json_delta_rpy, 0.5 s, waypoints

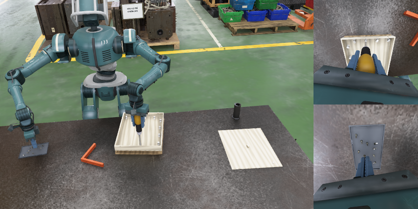R 513 -348 43, 0 0 -100, -95 -31 0, 2. L 576 234 178, 0 0 -100, -38 -92 0, 36. Base. Camera 1708 281 1035, -84 4 -55, 7 100 -4

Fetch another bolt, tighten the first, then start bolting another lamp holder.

{"right": {"position": {"x": -0.4, "y": 1.3, "z": 0.6}, "rotation": {"roll": 0.3, "pitch": -0.2, "yaw": 0.7}, "grip": 0.00}, "left": {"position": {"x": 0.2, "y": -0.4, "z": 4.7}, "rotation": {"roll": 0.0, "pitch": 0.2, "yaw": 0.2}, "grip": 0.00}, "base": {"forward": 0.0, "left": 0.1, "turn_left": 0.0}}
